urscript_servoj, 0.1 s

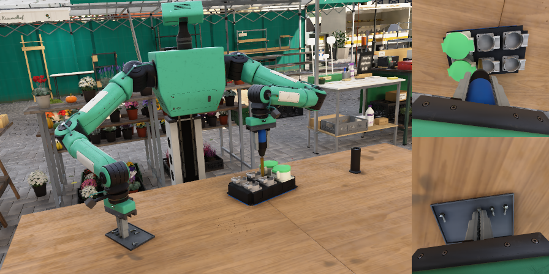R joints 46 50 -58 79 -116 81 83, 616 -417 15, 0 0 -100, -86 -50 0, 3. L joints 59 41 -66 118 70 -102 71, 487 161 183, 1 0 -100, 0 -100 0, 36. Torso joints 673. Base. Camera 1671 -445 600, -92 29 -27, 32 94 -7
servoj([0.8038, 0.8691, -1.0181, 1.3780, -2.0203, 1.4094, 1.4514]) # right
rq_move(249) # right
servoj([1.0343, 0.7119, -1.1594, 2.0664, 1.2240, -1.7858, 1.2328]) # left
rq_move(172) # left
set_torso([0.673])
set_base([0.000, 0.000, 0.0000])

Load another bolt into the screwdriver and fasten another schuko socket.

servoj([0.8041, 0.8674, -1.0186, 1.3747, -2.0195, 1.4094, 1.4495]) # right
rq_move(254) # right
servoj([1.0270, 0.7135, -1.1619, 2.0619, 1.2213, -1.7764, 1.2277]) # left
rq_move(255) # left
set_base([0.000, 0.000, -0.0002])
